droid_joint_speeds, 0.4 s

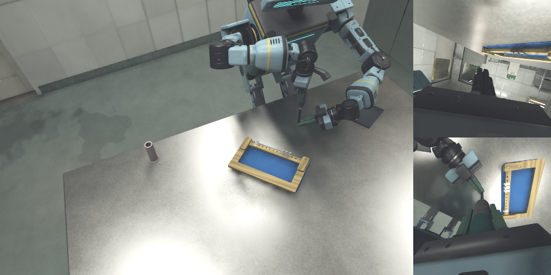R joints 151 36 -104 106 115 -87 21, 471 -146 263, 1 1 -100, 72 -69 0, 36. L joints 95 14 -79 76 133 -52 102, 477 -134 100, -34 -89 -31, 93 -36 0, 2. Torso joints 356. Base. Camera 1320 -745 1197, -65 14 -75, 33 93 -12

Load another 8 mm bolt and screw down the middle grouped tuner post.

[0.00, 0.00, 0.00, 0.00, 0.00, 0.00, 0.00, 1.00, -0.01, 0.00, 0.00, -0.01, 0.00, 0.00, -0.01, 0.92, 0.000, 0.000, 0.000, 0.000]
